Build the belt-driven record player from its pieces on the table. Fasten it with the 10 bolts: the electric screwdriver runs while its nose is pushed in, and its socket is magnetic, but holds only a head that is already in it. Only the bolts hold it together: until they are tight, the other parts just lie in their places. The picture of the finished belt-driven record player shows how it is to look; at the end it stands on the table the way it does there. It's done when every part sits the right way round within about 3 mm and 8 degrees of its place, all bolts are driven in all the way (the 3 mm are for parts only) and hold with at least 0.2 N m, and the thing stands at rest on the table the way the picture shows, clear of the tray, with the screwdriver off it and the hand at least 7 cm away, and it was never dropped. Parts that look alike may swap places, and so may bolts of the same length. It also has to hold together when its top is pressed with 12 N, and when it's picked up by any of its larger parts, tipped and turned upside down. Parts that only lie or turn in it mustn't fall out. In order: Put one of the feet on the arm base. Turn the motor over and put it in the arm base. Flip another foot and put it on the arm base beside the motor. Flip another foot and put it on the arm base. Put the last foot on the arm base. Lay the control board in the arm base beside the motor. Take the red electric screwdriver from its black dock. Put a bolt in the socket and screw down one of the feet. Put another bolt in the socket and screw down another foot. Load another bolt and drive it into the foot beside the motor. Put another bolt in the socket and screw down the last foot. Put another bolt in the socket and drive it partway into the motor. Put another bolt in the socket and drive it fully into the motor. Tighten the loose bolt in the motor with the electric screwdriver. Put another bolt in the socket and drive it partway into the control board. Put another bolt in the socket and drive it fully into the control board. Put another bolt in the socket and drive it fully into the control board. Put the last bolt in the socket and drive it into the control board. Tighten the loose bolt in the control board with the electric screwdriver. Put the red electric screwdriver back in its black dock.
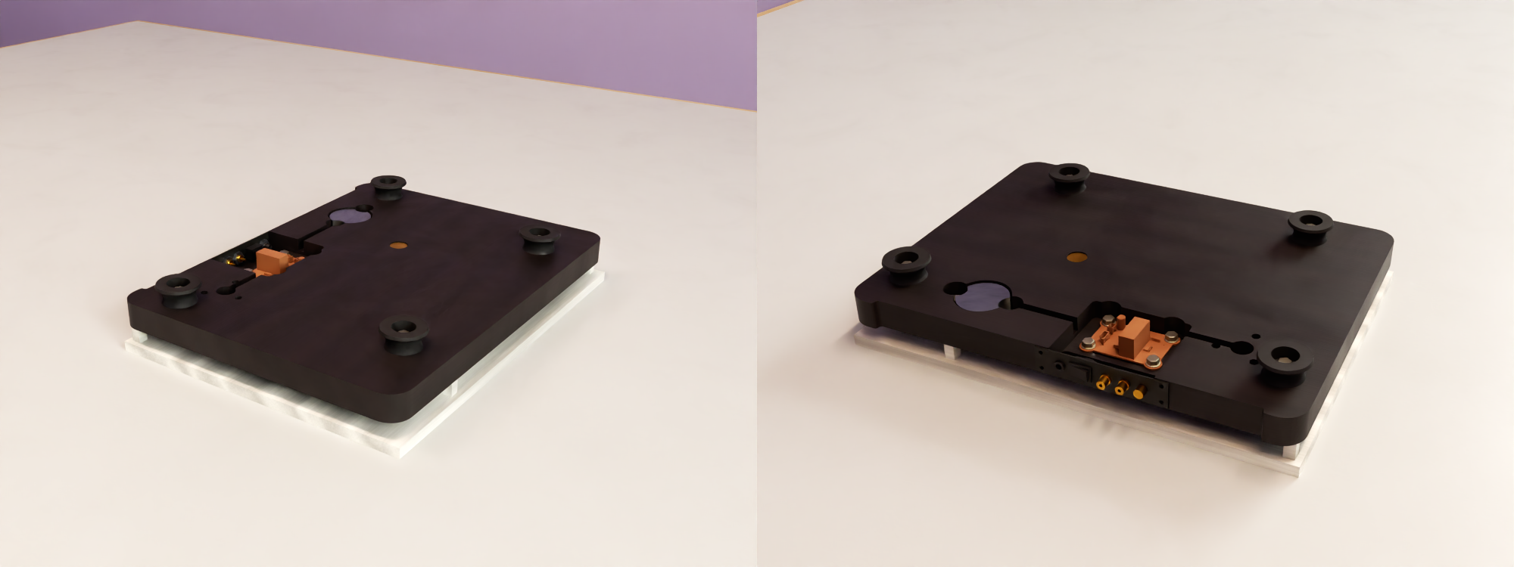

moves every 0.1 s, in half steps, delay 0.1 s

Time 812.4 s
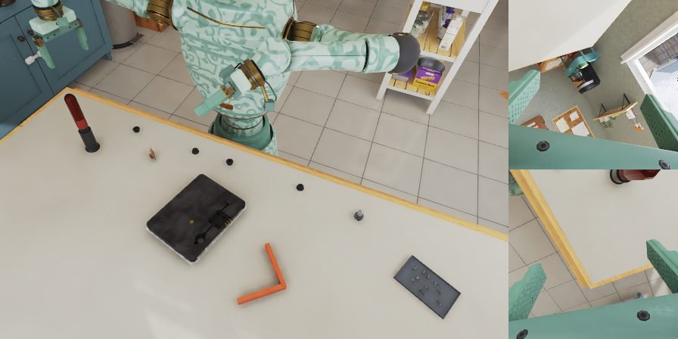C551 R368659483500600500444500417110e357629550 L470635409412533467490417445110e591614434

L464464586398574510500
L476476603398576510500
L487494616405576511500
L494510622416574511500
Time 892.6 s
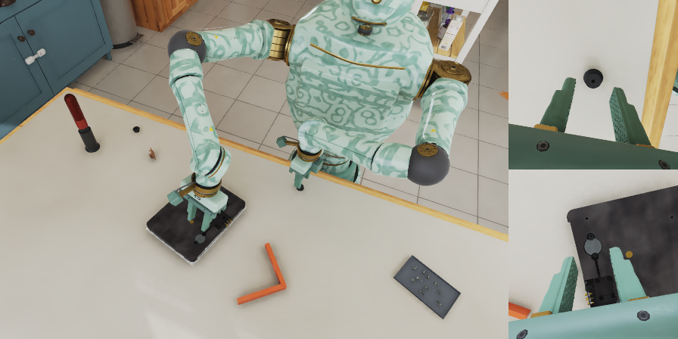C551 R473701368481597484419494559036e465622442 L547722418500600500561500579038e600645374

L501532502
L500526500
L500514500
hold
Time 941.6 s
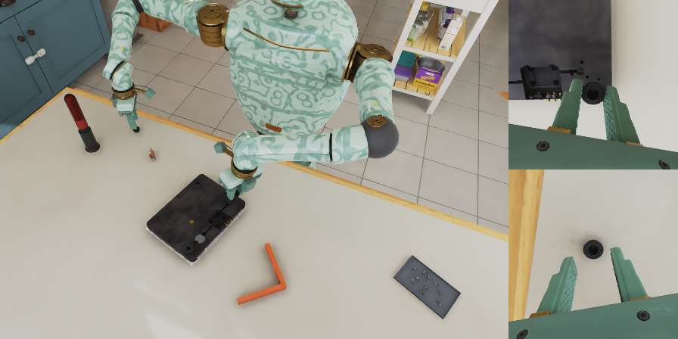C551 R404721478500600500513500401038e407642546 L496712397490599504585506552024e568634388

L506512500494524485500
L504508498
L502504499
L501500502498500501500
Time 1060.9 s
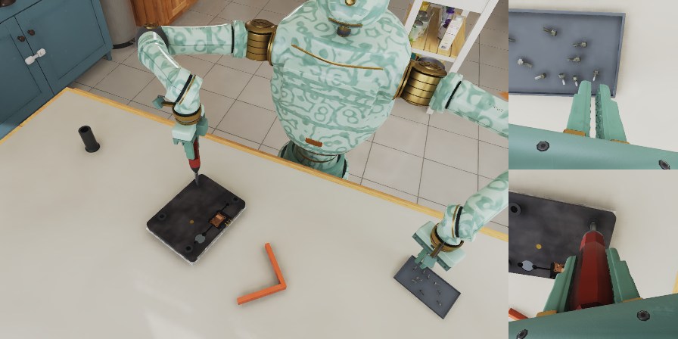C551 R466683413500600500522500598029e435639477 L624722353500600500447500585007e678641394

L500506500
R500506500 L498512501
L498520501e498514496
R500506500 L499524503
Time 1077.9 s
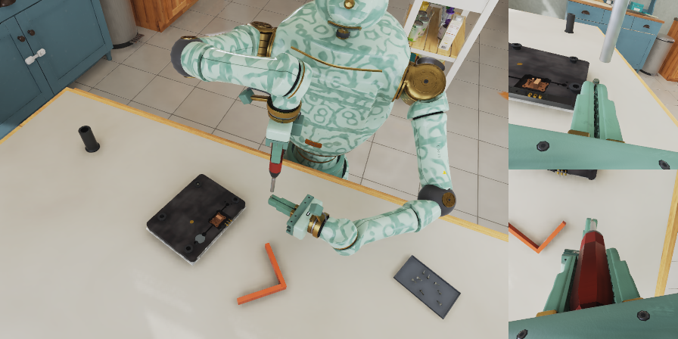C551 R521656389500600500522500598030e468622434 L520701388418510556557500582002e632692385

R502506499
R502514499
R500520500
R498518501
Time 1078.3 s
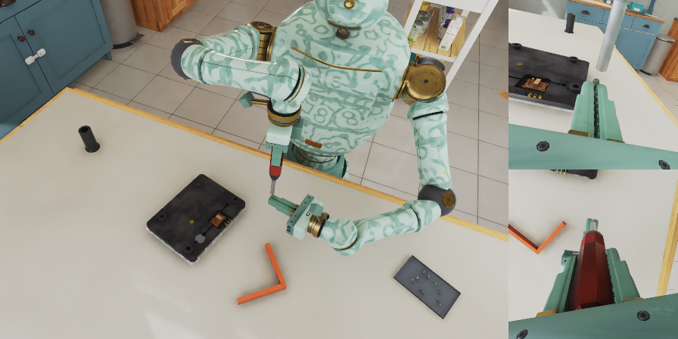C551 R521659388500600500522500598030e468624433 L520701388418510556557500582002e632692385

R500514500 L501498502
R503510501
R501506502
R501508502
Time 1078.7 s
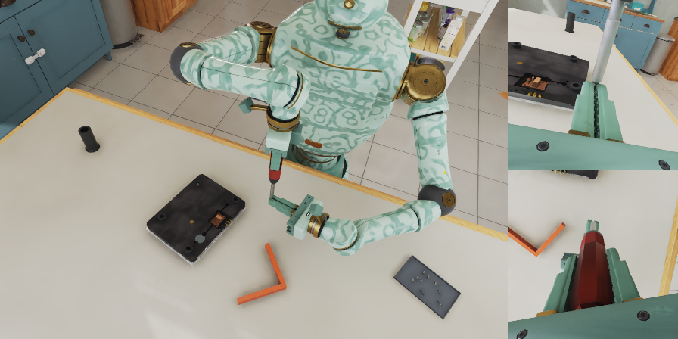C551 R521662388500600500522500598030e467626433 L520702388418511556557500582002e632692385

R498510501
R500510500
R501508502
R501506502
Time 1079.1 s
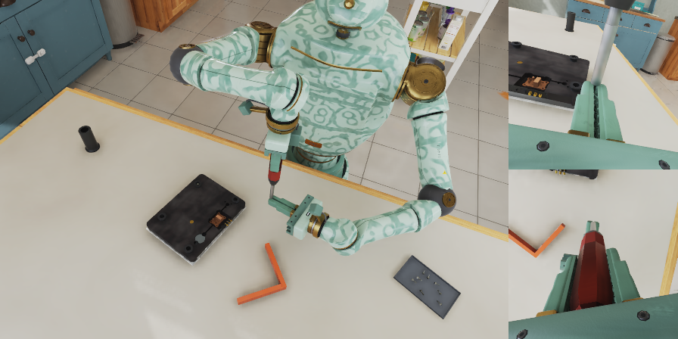C551 R521663388500600500522500598030e467626433 L520702388418511556557500582002e632692385

hold
hold
R500500500
R501498502
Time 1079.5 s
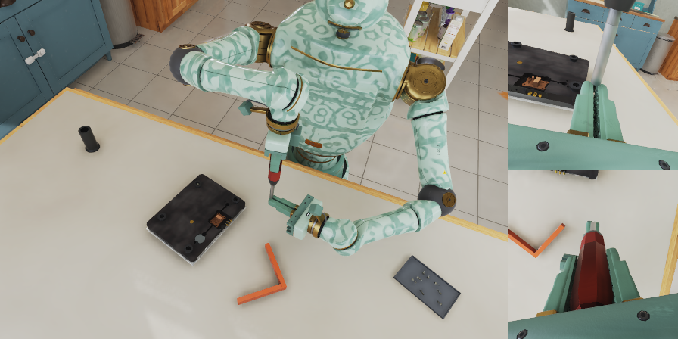C551 R521663388500600500522499598030e467626433 L520702388418511556557500582003e632692385

R501496502
R499496503
R498496501
hold
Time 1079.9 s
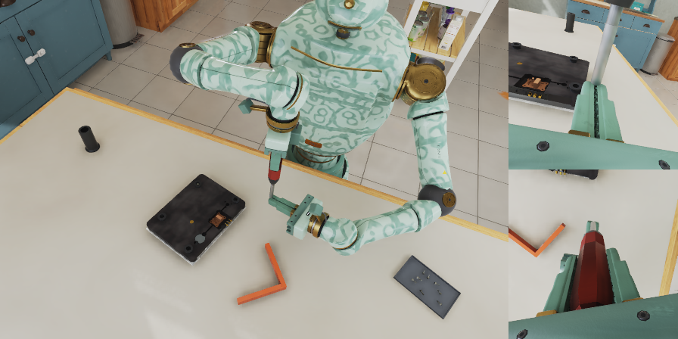C551 R520662388500600500522500598030e467626433 L520701388418510556557500582002e632692385

hold
hold
hold
hold
hold
hold
R501498502
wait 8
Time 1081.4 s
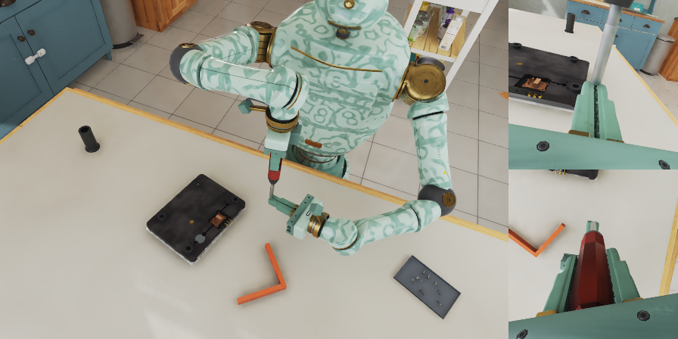C551 R521662388500600500522500598030e467626433 L520701388418510556557500582001e632692385

hold
R501496502
L501498502500500500507
hold
R501496502
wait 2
L503498501
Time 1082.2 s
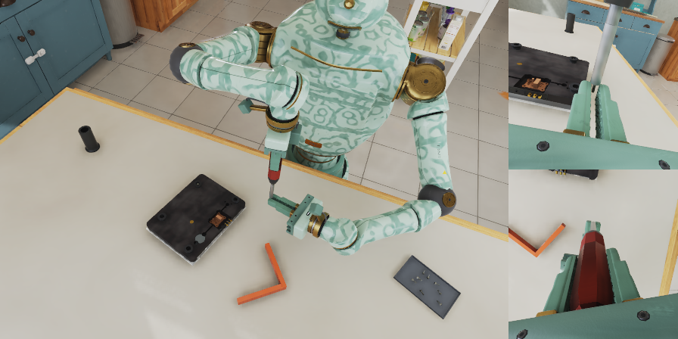C551 R521662388500600500522500598030e467626433 L520701388418510556557500582007e632692385

R497498503 L513498495
R487500510 L533498484502498495500
R471508519 L553498472508496484500
R454520525 L574502459518494465500
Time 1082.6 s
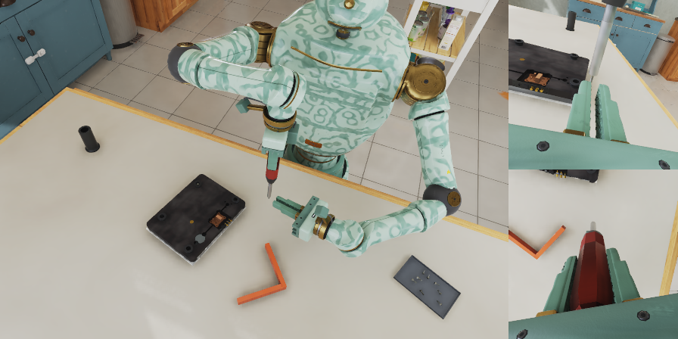C551 R516664390500600500522500598030e464627435 L529701384418515555555491583007e638690385

R439532530 L589506453526490448500
R432538528 L594510450532482435500
R433542528 L598514453535476427500
R442540526 L599514452536470425500
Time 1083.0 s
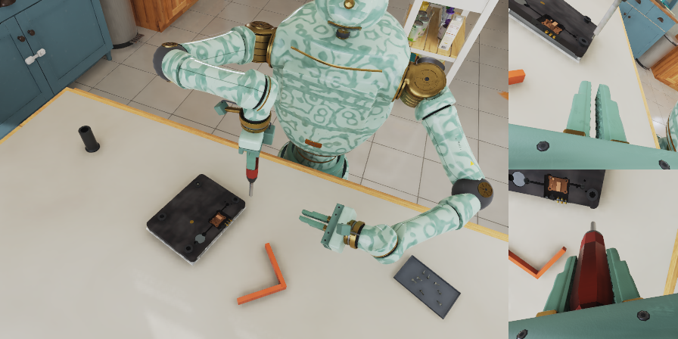C551 R502673396500600500522500598030e452633444 L549704373424542550527450582007e652676382

R455536521 L597512451534466425500e544424497
R471524514 L599510451530460427500
R486512508 L600510448527454430500
R495506504 L603510446524450432500
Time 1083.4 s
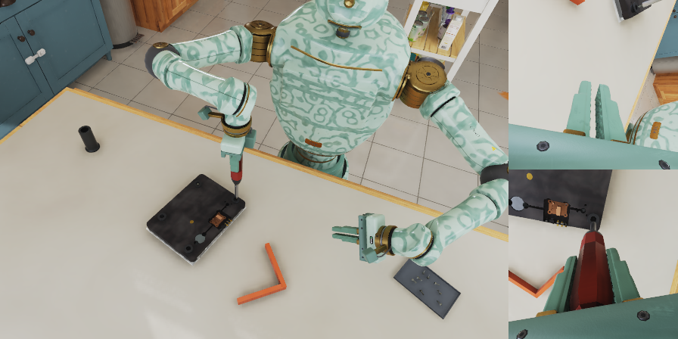C551 R496678399500600500522500598030e447637450 L571707362439568540470433568007e661661382

L604510444520446433500
L603512445515442437500
L602512447512438439500
L604508448509434442500
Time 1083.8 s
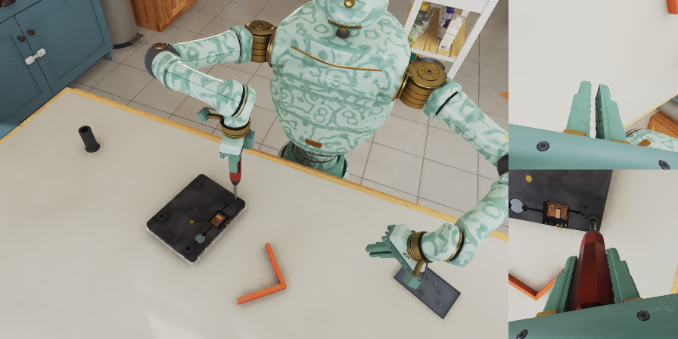C551 R496679399500600500522500598030e447637450 L590709351457586528424448540007e667653385

L606506447503430445500
L605508446498428449500
L603510445495428452500
L600514443491428456500
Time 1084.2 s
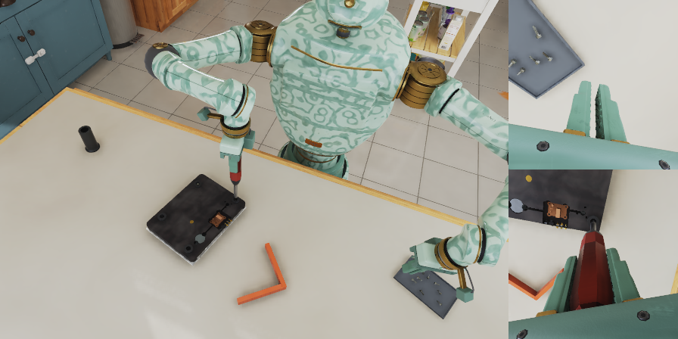C551 R496679399500600500522500598030e447637450 L613711340481597512402481491007e671649387

L592524449487436462500
L576538458489452472500
L555546471491468482500
L531538485
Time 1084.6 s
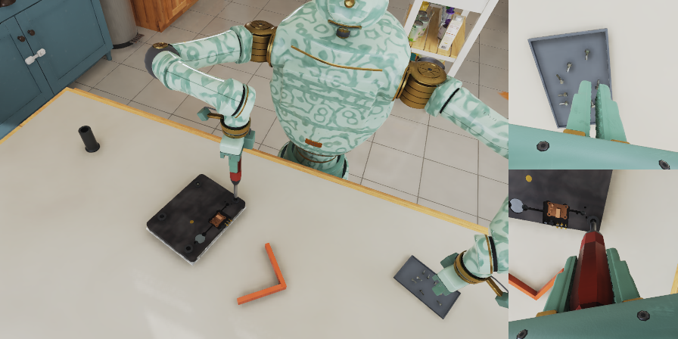C551 R496679399500600500522500598030e447637450 L629720330499600500411499455007e672651388

L513524495
L504512500499500498500
L501504502
hold
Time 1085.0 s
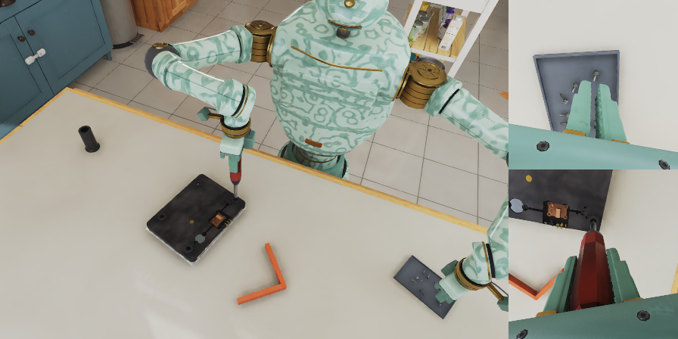C551 R496679399500600500522500598030e447637450 L630722330500600500411500455007e671652388

L498500501
hold
hold
L501498502
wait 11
R501498502
R501500502
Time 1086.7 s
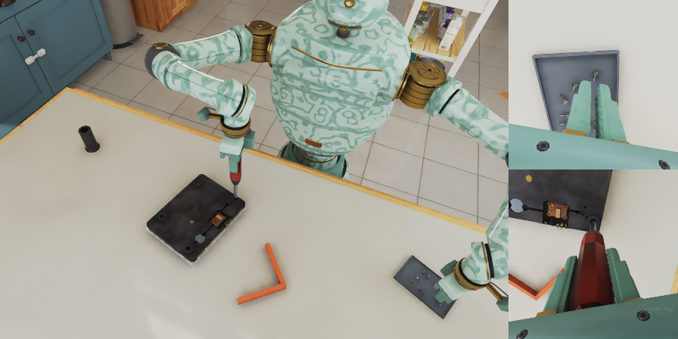C551 R496679399500600500522500598030e447637450 L630722330500600500411500455007e671652388

R499502503
R501504502
R501506502
R501504502
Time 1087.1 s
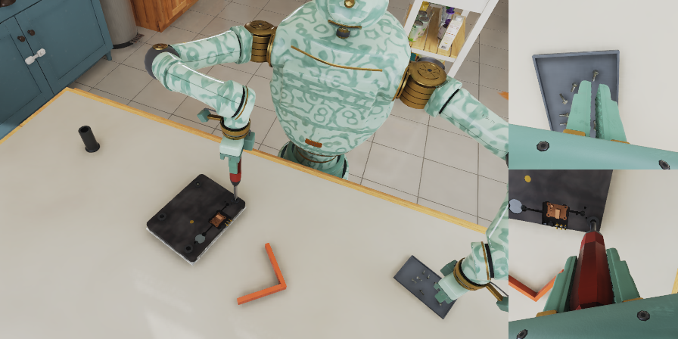C551 R496680399500600500522500598030e447638450 L630722330500600500411500455007e671652388

R501504502
R501504502
R500504500
R500502500
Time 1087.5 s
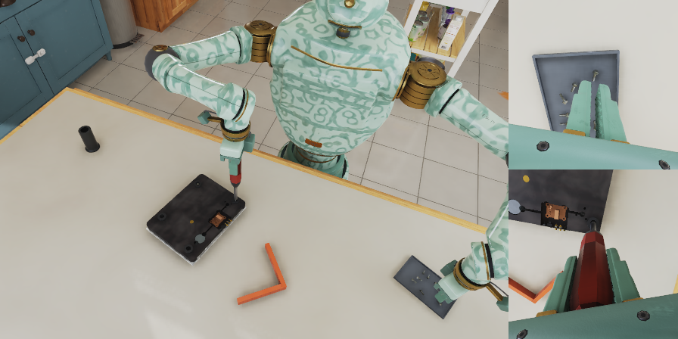C551 R496682399500600500522500598030e446639450 L630722330500600500411500455007e671652388

R500502500
R501502502
R501502502
R501496502
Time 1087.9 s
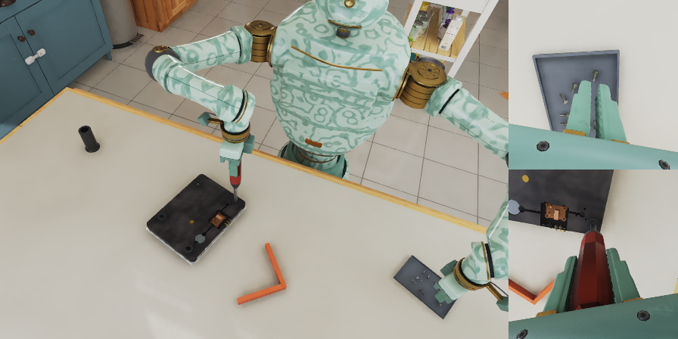C551 R496683399500600500522500598030e446639450 L630722330500600500411500455007e671652388

hold
hold
hold
hold
hold
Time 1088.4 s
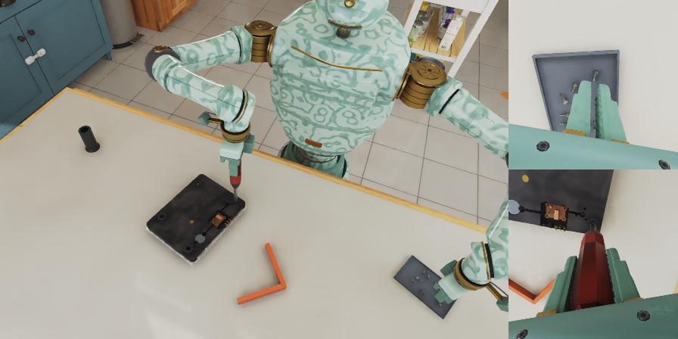C551 R496682399500600500522500598030e446639450 L630722330500600500411500455007e671652388

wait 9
R500500500
R500504500
R501506502
hold
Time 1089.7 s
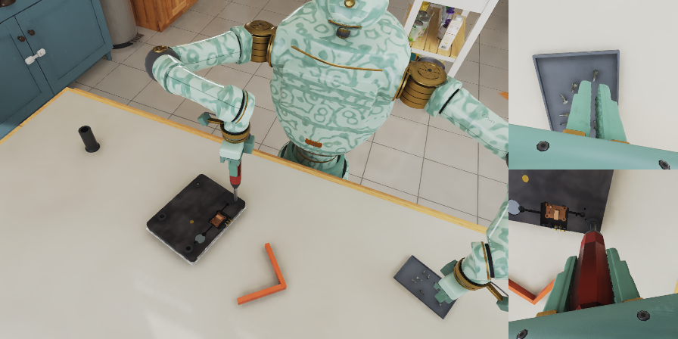C551 R496683399500600500522500598030e447640450 L630722330500600500411500455007e671652388

hold
hold
hold
R500504500
R500506500 L500500500
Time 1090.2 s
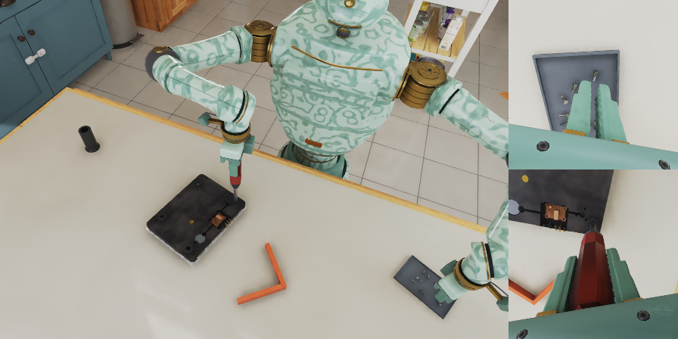C551 R496683399500600500522500598030e446640450 L630722330500600500411500455007e671652388

L500506500
R499506503 L501514502500502500500
R499508503 L501520502
L501522502500502500500
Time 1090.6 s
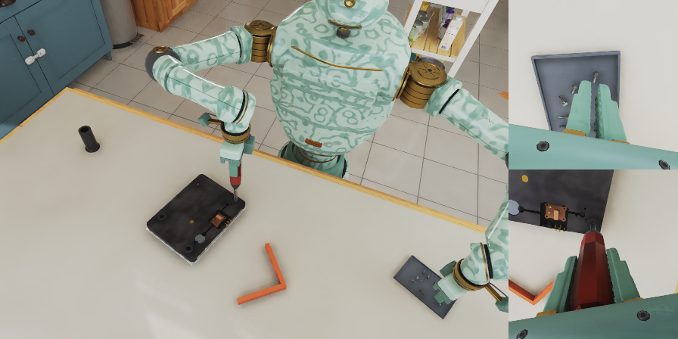C551 R496683399500600500522500598030e446640450 L630725330500600500410500456007e671653388

R500506500 L501518502500502500500
R500506500 L501512502
L500506500
hold
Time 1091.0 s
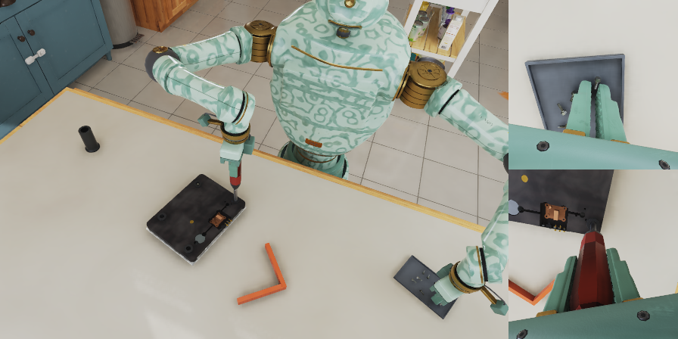C551 R496683399500600500522500598030e446640450 L631728330500600500410500456007e671654388

R500508500 L500500500
L500500500500500500497
hold
hold
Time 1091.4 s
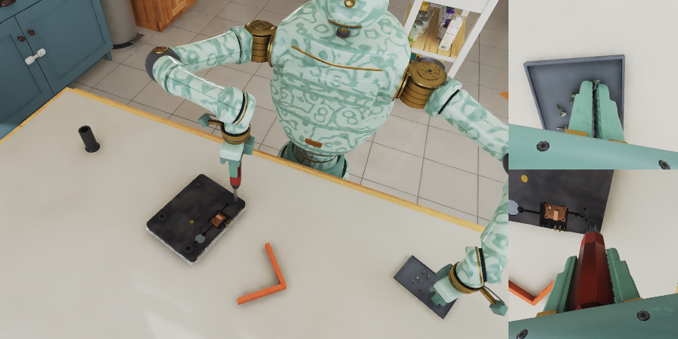C551 R496684399500600500522500598030e446640450 L631728330500600500410500456002e670654387

R499508503
hold
hold
hold
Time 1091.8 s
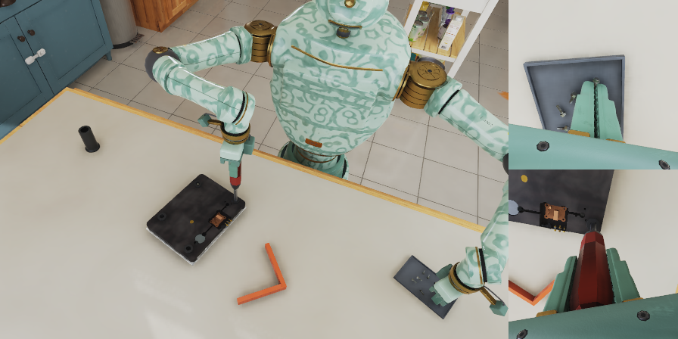C551 R496684399500600500522500598030e446640450 L630728330500600500410500456002e670654387

R500508500
hold
hold
hold
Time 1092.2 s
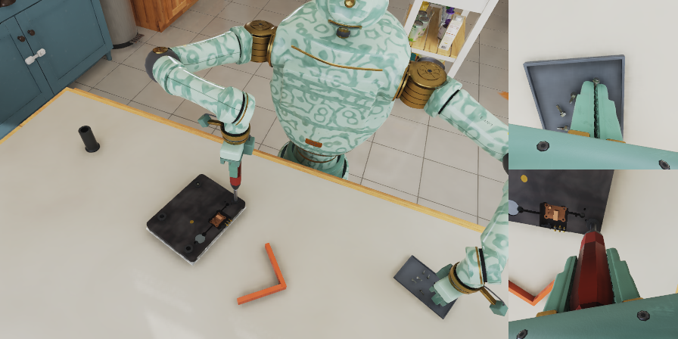C551 R496684399500600500522500598030e446640450 L631728330500600500410500456002e670654387

hold
R500508500
hold
hold
